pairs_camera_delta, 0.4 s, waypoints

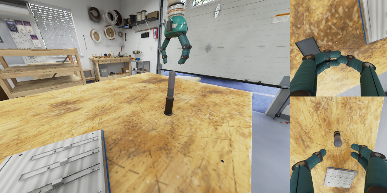R 121 -158 418, 5 92 39, 67 26 -69, 63, tips 0 -41 146, 12 40 147, -12 40 147. L -432 211 -18, 0 90 43, 100 -1 3, 0, tips 0 4 129, 12 -2 129, -12 -4 130. Base. Head -45 25. Camera 310, 0 -91 -42

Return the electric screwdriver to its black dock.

R: position x=+1 y=-2 z=-1 rotation rx=-0.1 ry=+0.1 rz=-0.1 grip=+1 thumb thumb_x=+0 thumb_y=+0 thumb_z=+0 index index_x=+0 index_y=+0 index_z=+0 middle middle_x=+0 middle_y=+0 middle_z=+0 | L: position x=+0 y=+0 z=+0 thumb thumb_x=+0 thumb_y=-2 thumb_z=-1 index index_x=+0 index_y=+0 index_z=-1 middle middle_x=+0 middle_y=+1 middle_z=-1 | base forward=+0 left=+0 turn_left=+0.0 | head pan=+0.2 tilt=+0.1
